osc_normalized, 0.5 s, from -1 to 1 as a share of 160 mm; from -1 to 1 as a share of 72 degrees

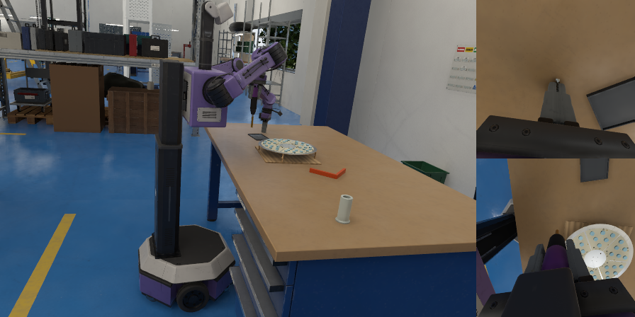R 355 132 283, -4 9 -100, 99 12 -3, 35. L 565 455 17, -5 4 -100, -56 -83 0, 2. Base. Camera -311 -1701 523, 30 91 -29, 95 -29 8

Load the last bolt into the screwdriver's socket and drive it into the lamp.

[0.000, 0.000, 0.000, 0.000, 0.000, 0.000, 1.00, -0.002, 0.005, -0.004, -0.001, -0.002, 0.000, 0.64, 0.000, 0.000, 0.000]
